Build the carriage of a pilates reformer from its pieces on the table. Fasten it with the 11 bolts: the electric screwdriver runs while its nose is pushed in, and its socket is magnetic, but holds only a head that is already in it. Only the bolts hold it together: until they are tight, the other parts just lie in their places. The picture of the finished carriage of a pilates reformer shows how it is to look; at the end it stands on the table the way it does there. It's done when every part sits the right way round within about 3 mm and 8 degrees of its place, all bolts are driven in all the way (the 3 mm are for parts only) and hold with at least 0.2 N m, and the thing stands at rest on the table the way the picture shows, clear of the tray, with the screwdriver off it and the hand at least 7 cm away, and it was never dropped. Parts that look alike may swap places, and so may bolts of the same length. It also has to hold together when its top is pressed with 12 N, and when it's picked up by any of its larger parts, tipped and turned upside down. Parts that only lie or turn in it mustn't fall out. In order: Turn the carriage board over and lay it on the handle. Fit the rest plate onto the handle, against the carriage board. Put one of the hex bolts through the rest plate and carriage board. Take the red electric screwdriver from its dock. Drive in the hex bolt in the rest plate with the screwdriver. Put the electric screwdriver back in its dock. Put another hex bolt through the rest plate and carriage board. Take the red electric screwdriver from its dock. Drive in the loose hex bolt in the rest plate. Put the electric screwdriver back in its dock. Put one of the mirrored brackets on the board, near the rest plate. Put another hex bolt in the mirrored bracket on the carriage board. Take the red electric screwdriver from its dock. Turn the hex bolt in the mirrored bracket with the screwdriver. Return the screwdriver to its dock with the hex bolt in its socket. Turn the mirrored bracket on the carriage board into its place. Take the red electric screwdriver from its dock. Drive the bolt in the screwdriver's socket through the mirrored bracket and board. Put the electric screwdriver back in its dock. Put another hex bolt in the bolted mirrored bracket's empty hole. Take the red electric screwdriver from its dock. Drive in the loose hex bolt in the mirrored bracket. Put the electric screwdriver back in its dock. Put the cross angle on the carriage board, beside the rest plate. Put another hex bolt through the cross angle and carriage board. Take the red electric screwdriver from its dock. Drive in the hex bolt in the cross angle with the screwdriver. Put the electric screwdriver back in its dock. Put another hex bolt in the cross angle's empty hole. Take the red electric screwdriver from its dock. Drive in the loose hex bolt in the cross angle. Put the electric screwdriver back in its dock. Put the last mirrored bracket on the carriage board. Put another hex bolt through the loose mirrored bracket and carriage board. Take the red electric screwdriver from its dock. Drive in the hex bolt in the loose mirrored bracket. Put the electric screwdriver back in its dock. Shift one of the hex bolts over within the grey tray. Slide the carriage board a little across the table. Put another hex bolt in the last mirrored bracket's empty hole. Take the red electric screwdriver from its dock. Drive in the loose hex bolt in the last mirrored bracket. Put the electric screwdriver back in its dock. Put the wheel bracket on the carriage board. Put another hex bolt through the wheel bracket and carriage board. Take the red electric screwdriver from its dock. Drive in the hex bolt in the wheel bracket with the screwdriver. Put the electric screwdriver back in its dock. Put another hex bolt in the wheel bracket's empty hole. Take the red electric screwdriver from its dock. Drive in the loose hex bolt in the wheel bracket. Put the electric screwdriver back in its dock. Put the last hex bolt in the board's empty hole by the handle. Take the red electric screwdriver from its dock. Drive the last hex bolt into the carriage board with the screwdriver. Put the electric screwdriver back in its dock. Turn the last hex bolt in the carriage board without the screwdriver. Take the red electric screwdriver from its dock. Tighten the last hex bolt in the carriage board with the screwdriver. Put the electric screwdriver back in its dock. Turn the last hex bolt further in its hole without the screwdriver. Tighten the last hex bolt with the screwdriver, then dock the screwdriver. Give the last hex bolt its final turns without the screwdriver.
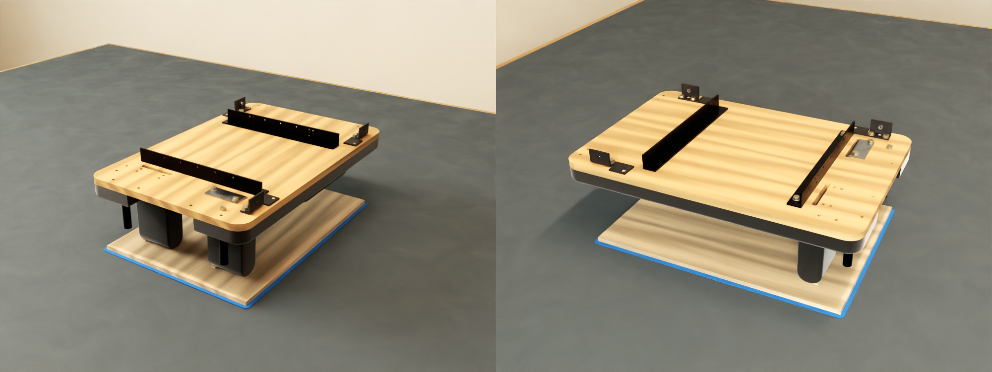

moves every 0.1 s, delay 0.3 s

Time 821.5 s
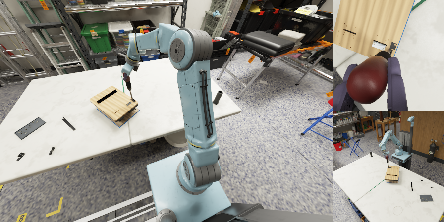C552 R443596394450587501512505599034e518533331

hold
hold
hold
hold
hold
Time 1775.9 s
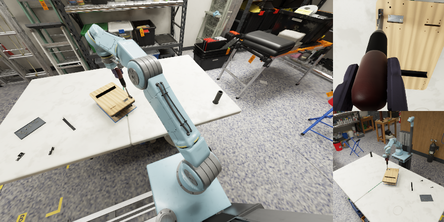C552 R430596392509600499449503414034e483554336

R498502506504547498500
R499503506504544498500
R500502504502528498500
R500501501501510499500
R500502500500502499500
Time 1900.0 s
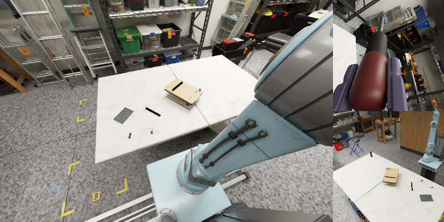C552 R569441328514510598532406505034e541514271

R506516524494498499500
R506518524494498500500
R504519523494497500500
R503520523493497499500
R502520524493498499500
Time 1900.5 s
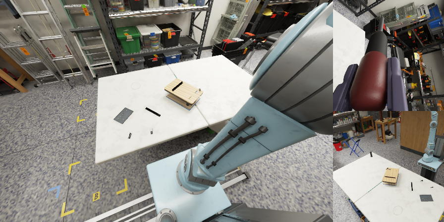C552 R572449340512522597531407517034e541514274

R501521524493497499500
R501521523493497499500
R501522523493497499500
R499524524493497499500
R497524523492496498500
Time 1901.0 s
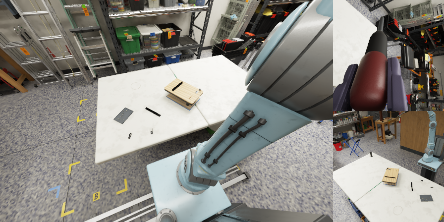C552 R574461354507534594529409531034e541514278

R496524522492496498500
R496527523492496498500
R495528523492496498500
R495528521492496498500
R494530521492495498500
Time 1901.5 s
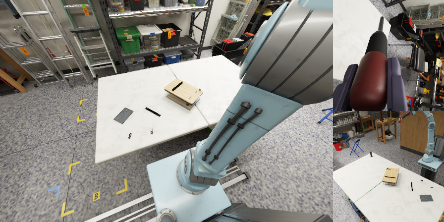C552 R573474367502548588524415546034e541514284

R493530521492495498500
R493529520492495497500
R492528517492495497500
R490528515492495497500
R489529515492494497500
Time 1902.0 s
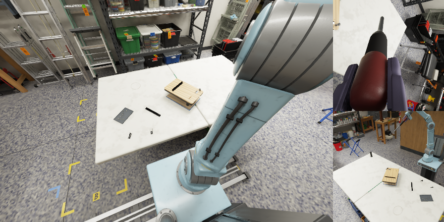C552 R570491379497562579516422561034e541515288

R489530516492494497500
R490531515492494497500
R489530513492494497500
R488529510492494497500
R488530509492494497500
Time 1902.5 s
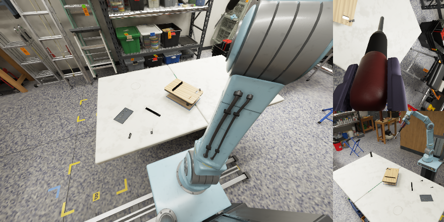C552 R565507389494573568505433574034e539516294

R487530509492494497500
R486530508492493497500
R487529506493493497500
R487528506493493497500
R486527505493493497500
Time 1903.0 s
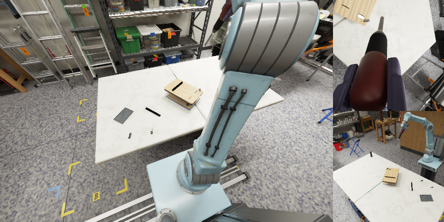C552 R559524395491584554492445583034e538517298

R485527503492493497500
R487526501493493497500
R488526501493493497500
R489526502494493497500
R489525501494494497500
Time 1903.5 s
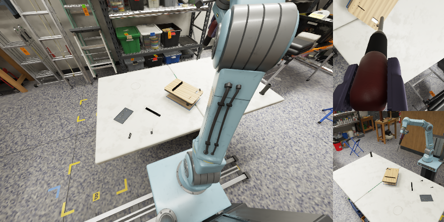C552 R551540398490591541477458588034e536518302

R489523499494494497500
R490521499494493497500
R491520498494493498500
R491520496494494498500
R491518496495494498500
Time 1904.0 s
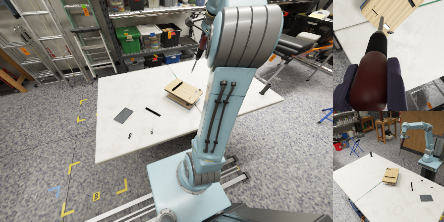C552 R545555399491596528464471589034e534519306

R491517497495494498500
R492516497495494497500
R492516497495494497500
R492515497496495498500
R492515496496495499500
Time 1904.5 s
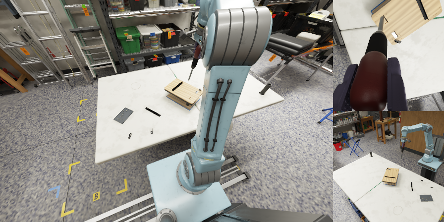C552 R540566397492598517452481586034e532520309

R492513496496495499500
R493512496496496498500
R494511496497496498500
R494510496497496499500
R495508497497496499500
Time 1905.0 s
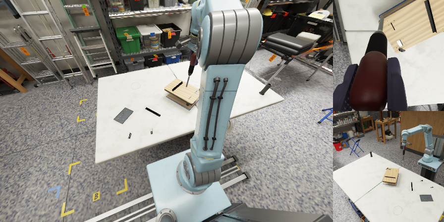C552 R535575396494600508443490582034e531521311

R496508498497497499500
R496507497498497499500
R497505497498498499500
hold
R500500500
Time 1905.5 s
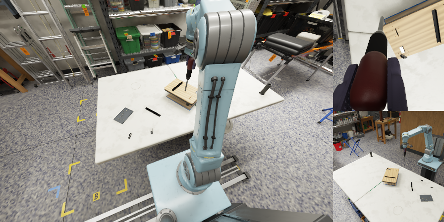C552 R532581394497600502437496578034e529522312

hold
hold
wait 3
R500499500500499500500
R500500499
R499502498499499500500
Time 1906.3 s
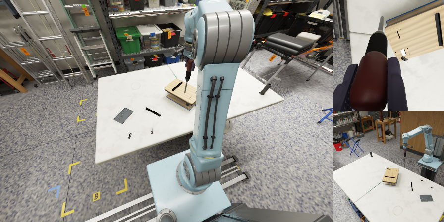C552 R532582393497600500436498577034e529522313

R498503497499499499500
R498503498499499499500
R499502499499499500500
R500501500499499500500
R499501500
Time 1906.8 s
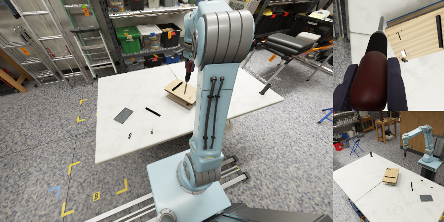C552 R531583393498600499434499576034e529522312

R499500499
hold
hold
hold
hold
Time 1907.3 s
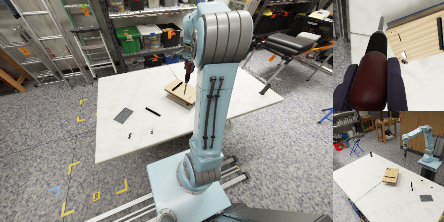C552 R531584392498600498434500575034e529522313

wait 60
R501498500
R504494501500498500500
R510493502500495500500
R521498505500492500500
R532505508500488499500
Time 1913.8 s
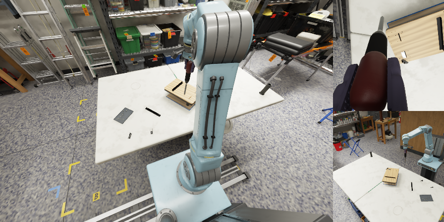C552 R531584392498600498433500575034e529522313

R541509511500484499500
R546512511500482500500
R550513510500481500500
R551513509501480500500
R550512510501480500500
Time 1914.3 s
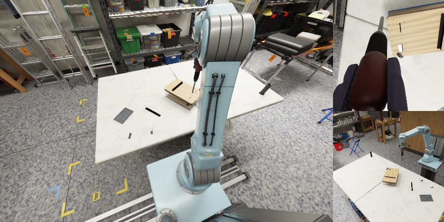C552 R547586396499600498418500558034e533523317

R550511511500480499500
R550511511500480499500
R550511511500480500500
R550513512500480500500
R551514514500480499500
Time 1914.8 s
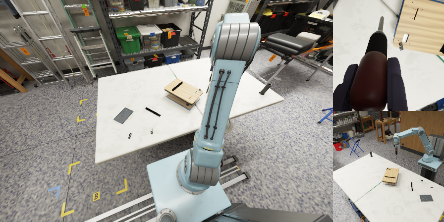C552 R575593402500600498403500523034e545529327

R550513513500480499500
R547511511500481500500
R543509510500482500500
R537507510501485500500
R529504508501488499500
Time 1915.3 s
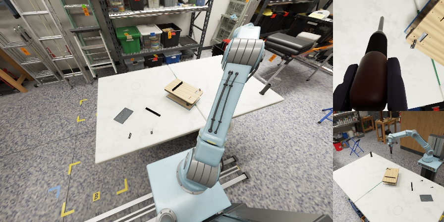C552 R602600408500600498401500485034e561541338

R521503505500492499500
R510501503500496500500
hold
hold
hold
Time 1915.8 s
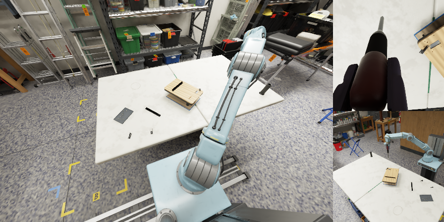C552 R619603412501600498407500463034e575554344

hold
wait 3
B500497500
B500491500
B500483500
B500475500
